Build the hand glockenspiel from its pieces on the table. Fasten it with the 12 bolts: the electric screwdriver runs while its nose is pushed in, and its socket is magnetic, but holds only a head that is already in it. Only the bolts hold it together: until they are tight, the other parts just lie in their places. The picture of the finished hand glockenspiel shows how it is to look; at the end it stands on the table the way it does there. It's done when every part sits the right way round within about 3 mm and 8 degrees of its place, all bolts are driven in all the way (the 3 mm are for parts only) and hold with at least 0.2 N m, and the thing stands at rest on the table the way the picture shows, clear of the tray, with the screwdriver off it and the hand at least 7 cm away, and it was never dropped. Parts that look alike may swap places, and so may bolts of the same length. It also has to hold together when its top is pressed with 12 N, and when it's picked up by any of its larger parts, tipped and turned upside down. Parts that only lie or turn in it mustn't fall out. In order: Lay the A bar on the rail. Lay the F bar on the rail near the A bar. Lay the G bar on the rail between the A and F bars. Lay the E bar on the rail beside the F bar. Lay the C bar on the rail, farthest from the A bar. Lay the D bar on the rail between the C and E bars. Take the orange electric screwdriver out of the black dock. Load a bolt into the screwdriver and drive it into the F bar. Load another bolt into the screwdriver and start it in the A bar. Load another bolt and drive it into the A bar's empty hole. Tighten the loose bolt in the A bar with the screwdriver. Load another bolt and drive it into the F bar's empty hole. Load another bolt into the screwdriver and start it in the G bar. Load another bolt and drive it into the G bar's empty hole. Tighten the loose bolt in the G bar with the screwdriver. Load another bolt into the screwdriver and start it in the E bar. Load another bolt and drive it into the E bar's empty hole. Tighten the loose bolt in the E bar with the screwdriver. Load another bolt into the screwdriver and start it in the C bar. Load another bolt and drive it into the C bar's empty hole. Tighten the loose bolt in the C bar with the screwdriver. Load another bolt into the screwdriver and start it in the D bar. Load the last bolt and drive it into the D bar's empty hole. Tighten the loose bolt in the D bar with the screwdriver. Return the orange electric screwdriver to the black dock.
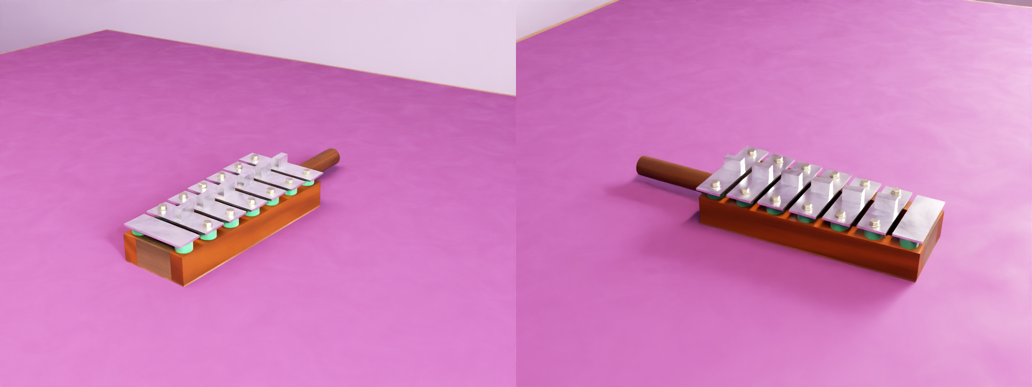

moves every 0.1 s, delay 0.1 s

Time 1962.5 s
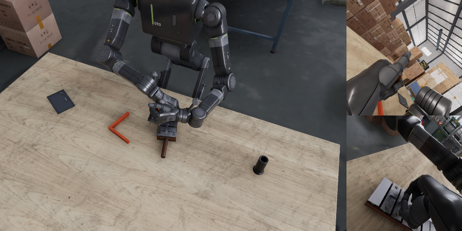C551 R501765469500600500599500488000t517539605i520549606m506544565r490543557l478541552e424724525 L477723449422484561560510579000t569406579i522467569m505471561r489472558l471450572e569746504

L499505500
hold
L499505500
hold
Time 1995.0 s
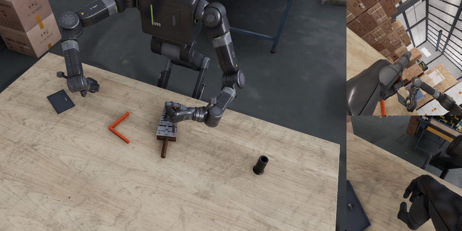C551 R384763503472596509527499596002t517534607i519559608m506544574r490540567l479539560e381688541 L494717447423483561560510579000t569407579i522467569m505471561r488472558l471450573e580742505

R445507517503481503500
R447508516503481503500
R451511515504482503500
R459514512503484503500
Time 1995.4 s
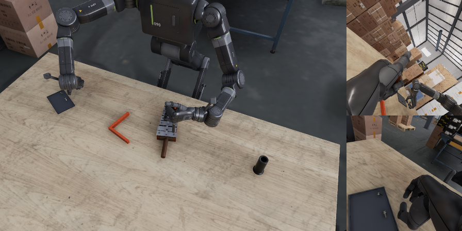C551 R364766509468594506505495600002t517534607i519559608m506544574r490540567l479539560e378687547 L494717447423483561560510579000t569407579i522467569m505471561r488472558l471450573e580742505

R471516509502487502500
R483516505501491501500
R493512503501495501500
R499507502
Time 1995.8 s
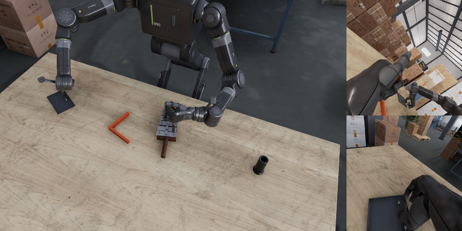C551 R353773512465594504489492599002t517534607i519559608m506544574r490540567l479539560e377689548 L494717447423483561560510579000t569407579i522467569m505471561r488472558l471450573e580742505

R501503501
hold
hold
hold
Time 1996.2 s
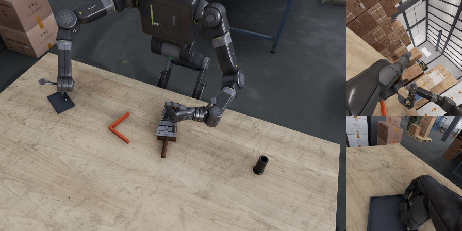C551 R353774512465593504488492599002t517534607i519559608m506544574r490540567l479539560e378690548 L494717447423483561560510579000t569407579i522467569m505471561r488472558l471450573e580742505

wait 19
R500499500
R500501499
R501503499499500500500
R501504500
R501503501
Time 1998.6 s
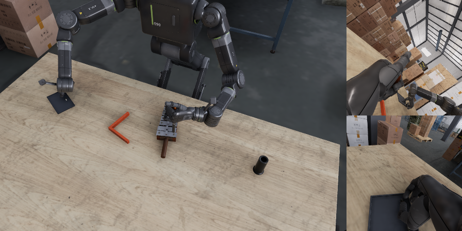C551 R353775511465594503488492599002t517534607i519559608m506544574r490540567l479539560e378691548 L494718447423483561560510579000t569407579i522467569m505471561r488472558l471450573e580742505

R501503501
R501502501
hold
Ri500499500
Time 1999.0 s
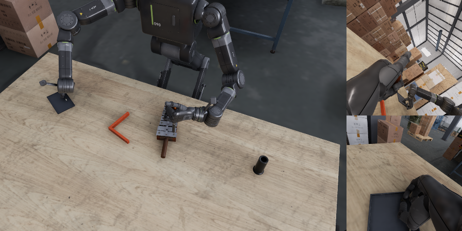C551 R353776511465593503488493599002t518535606i519559608m506544574r490540567l479539560e378691547 L494717447423483561560510579000t569407579i522467569m505471561r488472558l471450573e580742505

Rt499504500i500495500
hold
Ri501495500
Rt500502501i501495500
hold
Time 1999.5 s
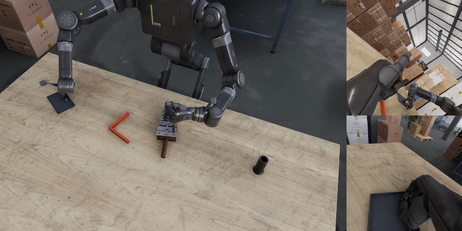C551 R353776511465594503488493599000t518539606i519554608m506544574r490540567l479539560e378691547 L494718447423483561560510579000t569407579i522467569m505471561r488472558l471450573e580742505

Rt500497501i500499500
Rt500500499i500497498m500500499r500500499l500500499
Rt500502498i500496497m500500497r500500497l500500497
hold
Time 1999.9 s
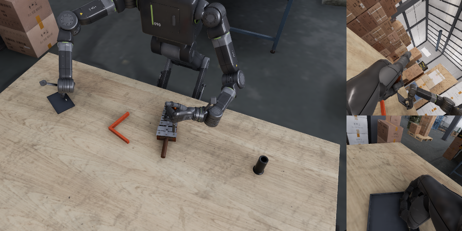C551 R353776512465594503488492599000t518538606i519552608m507544573r490540565l479539559e378691548 L494718447423483561560510579000t569407579i522467569m505471561r488472558l471450573e580742505

Ri501496498m500500497r500500497l501500497
Rm500500497r500500497l501500498
Rm500500497r500500497l501500498
R500499501m500500497r500500497l500500498
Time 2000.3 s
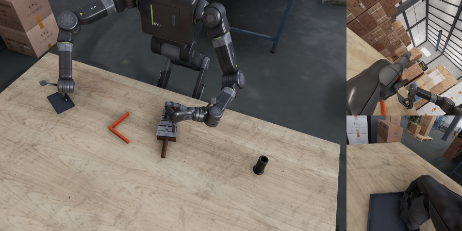C551 R353776512465594503488492599000t518538605i519552608m507544570r490540562l479539556e378691548 L494717447423483561560510579000t569407579i522467569m505471561r488472558l471450573e580742505

R500497501m500500497r500500497l500500498
R500494501m500500497l500501498
R500492501t500504498m500500497r500501498e499493500
R501492501m500501498l500501499
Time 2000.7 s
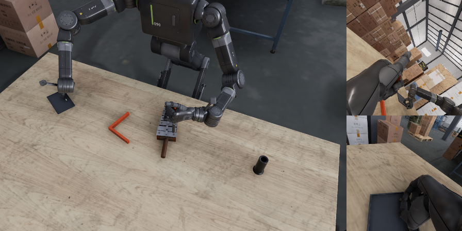C551 R353775512465594503488492599000t518538606i519551608m507544566r490540559l479540553e378690548 L494717447423483561560510579000t569407579i522467569m505471561r488472558l471450573e580742505

R501493500r500501499l500501499
Rr500501499
R500497500
R500498501r499501499
